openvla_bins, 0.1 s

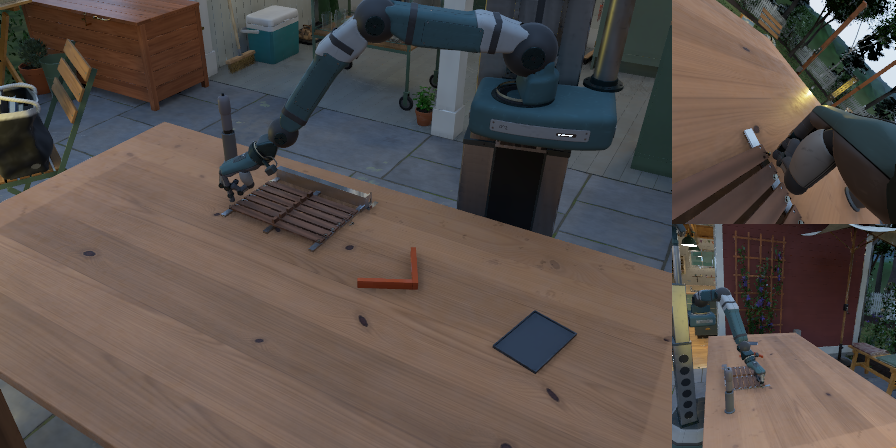R -272 -70 1653, -14 81 57, -98 -18 1, 0, tips 21 44 80, 18 47 124, 6 44 74. Base. Camera 880, -1 -83 -55

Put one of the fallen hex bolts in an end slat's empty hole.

130 125 124 128 128 128 0 128 128 128 128 128 128 128 128 128 128 128 128
